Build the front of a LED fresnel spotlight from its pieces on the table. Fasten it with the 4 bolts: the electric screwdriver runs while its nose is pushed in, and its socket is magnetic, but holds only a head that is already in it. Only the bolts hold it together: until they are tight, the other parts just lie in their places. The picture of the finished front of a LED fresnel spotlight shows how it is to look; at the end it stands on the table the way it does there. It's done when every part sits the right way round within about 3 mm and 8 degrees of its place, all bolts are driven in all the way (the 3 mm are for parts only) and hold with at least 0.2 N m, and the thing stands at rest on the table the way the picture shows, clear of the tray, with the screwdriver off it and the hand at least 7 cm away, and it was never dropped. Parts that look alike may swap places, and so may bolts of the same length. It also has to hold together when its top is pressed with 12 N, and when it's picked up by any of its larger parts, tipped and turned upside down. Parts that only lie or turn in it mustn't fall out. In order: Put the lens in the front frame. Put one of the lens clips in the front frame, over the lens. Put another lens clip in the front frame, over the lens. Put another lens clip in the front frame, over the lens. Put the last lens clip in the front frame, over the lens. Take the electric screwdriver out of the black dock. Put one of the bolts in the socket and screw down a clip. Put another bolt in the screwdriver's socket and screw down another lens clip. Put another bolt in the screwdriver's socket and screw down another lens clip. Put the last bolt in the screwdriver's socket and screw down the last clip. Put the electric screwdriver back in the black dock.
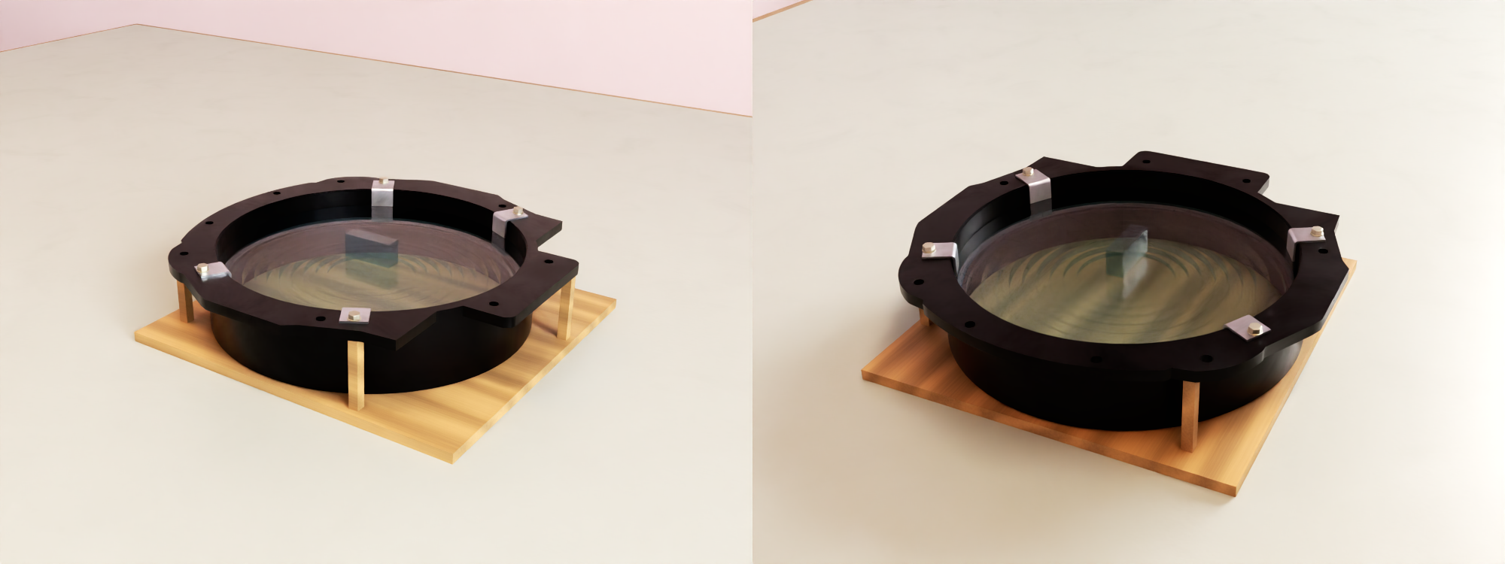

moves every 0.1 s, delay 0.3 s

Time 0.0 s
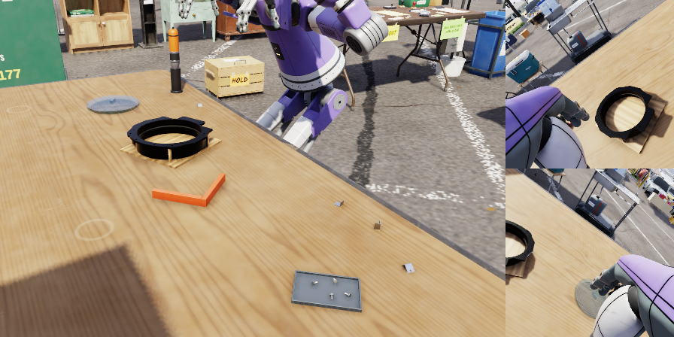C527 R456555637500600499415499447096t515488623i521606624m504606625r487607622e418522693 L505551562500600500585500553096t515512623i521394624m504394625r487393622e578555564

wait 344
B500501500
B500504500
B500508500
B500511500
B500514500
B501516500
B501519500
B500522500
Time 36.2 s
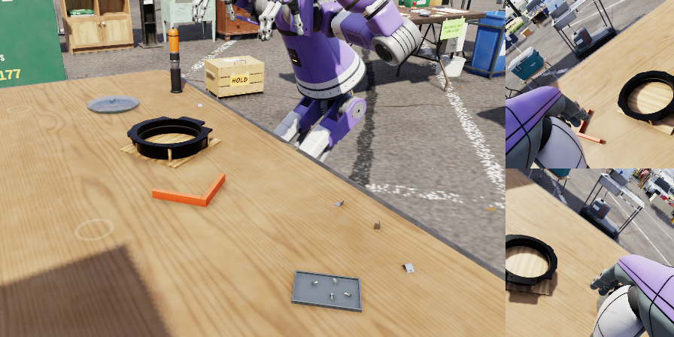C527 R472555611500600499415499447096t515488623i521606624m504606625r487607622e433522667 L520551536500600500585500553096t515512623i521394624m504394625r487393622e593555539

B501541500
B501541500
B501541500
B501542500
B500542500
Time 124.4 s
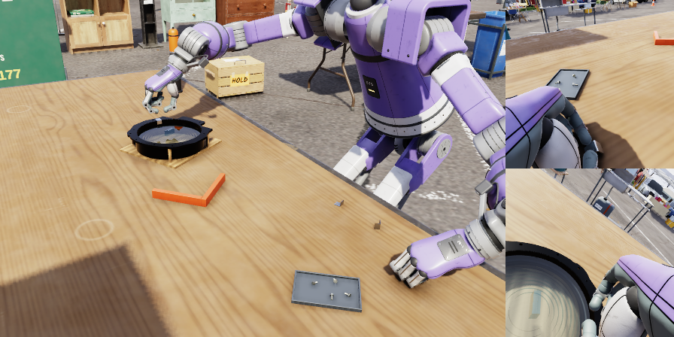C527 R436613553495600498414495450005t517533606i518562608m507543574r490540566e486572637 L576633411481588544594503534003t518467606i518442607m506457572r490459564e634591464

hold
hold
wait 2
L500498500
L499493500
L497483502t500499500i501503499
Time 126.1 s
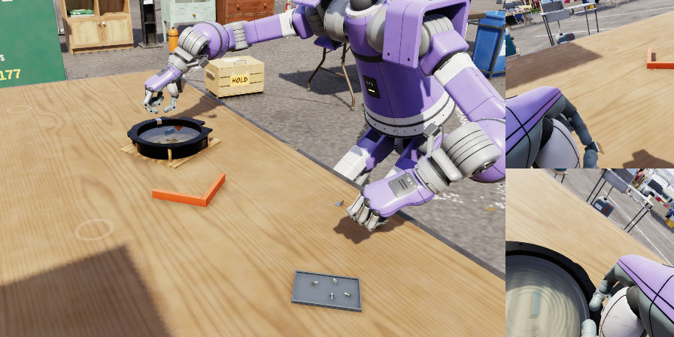C527 R436613553495600498414495450005t517533606i518562608m507543574r490540566e486572637 L555615427483592534593504537002t518466606i519443608m507457568r490458561e638590466

L459491534494497498500
L458490534495497498500t499497498i500503499e468505491
L456491534495497498500
L458492533495498498500t500498499
L463494529495498499500
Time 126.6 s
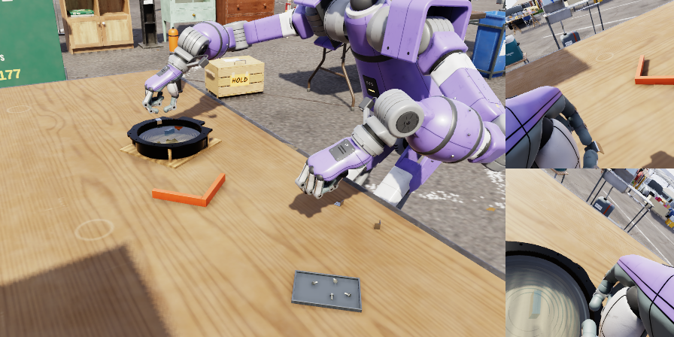C527 R436613553495600498414495450005t517533606i518562608m507543574r490540566e486572637 L533611444486596523591504541002t518466606i519443608m507457568r490458561e632590462

L470495524496498499500
L480497517497499499500
L488498510
L495499504499500500500
hold
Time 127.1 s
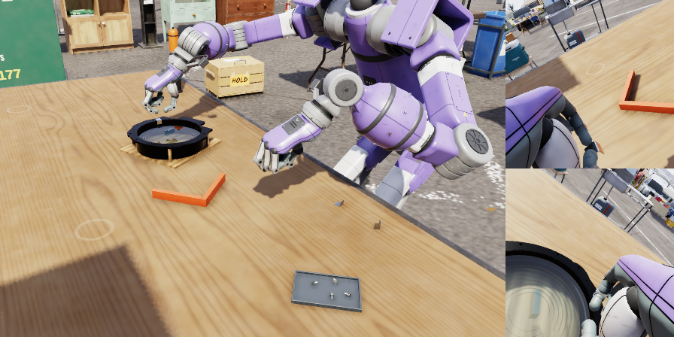C527 R436613553495600498414495450005t517533606i518562608m507543574r490540566e486572637 L514607458488598515590504544001t518466606i518443608m507457568r490458561e610595460

hold
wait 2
B500498500
B500493500
L500500501 B500486500
B500479500
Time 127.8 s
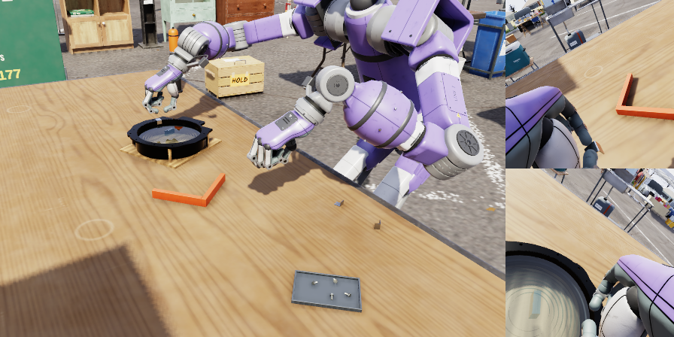C527 R436613553495600498414495450005t517533606i518562608m507543574r490540566e486572637 L512607460488598513590505544001t518466606i518443608m507457568r490458561e606595460

B500473500
B500469501
B499466501
B499464500
B500464500
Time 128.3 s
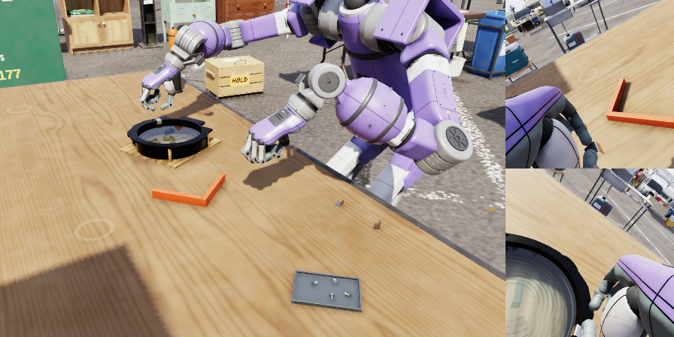C527 R432613560495600498414495450005t517533606i518562608m507543574r490540566e482572644 L507607466488598513590505544001t518466606i518443608m507457568r490458561e602595467

B500465500
B500469500
B500473500
B500478501
B500483501
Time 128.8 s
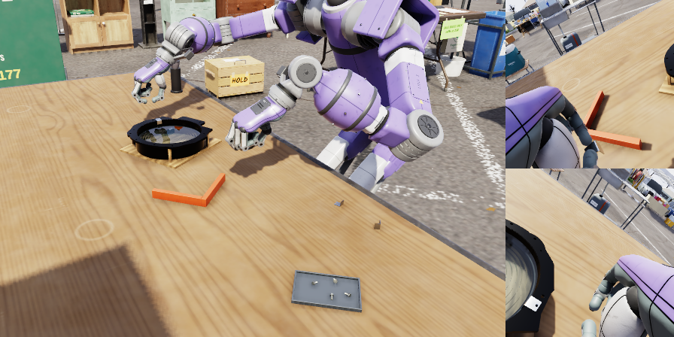C527 R422613575495600498414495450005t517533606i518562608m507543574r490540566e472572659 L498607482488598513589505544001t518466606i518443608m507457568r490458561e592595482

B500489500
hold
hold
hold
hold
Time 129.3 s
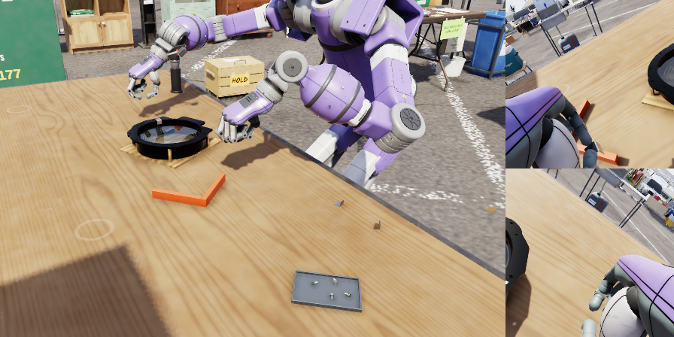C527 R416613585496600498414495449005t517533606i518562608m507543574r490540566e466572668 L492607491488598513589505545001t518466606i518443608m507457568r490458561e587595492

hold
Lt499498499
hold
hold
Lt500498499
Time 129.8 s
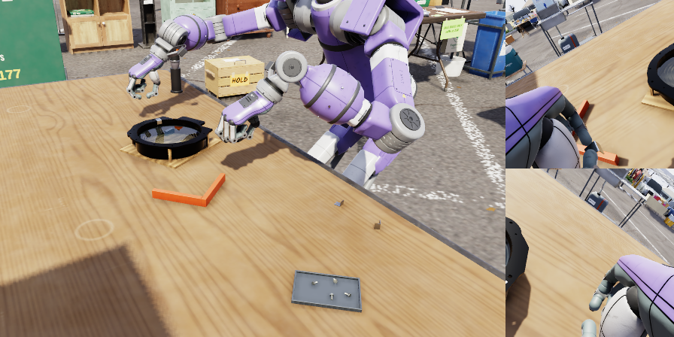C527 R416613584495600498414495450005t517533606i518562608m507543574r490540566e466572668 L492607491488598513589505545001t518466606i518443608m507457568r490458561e587595491

hold
hold
hold
hold
L496500503
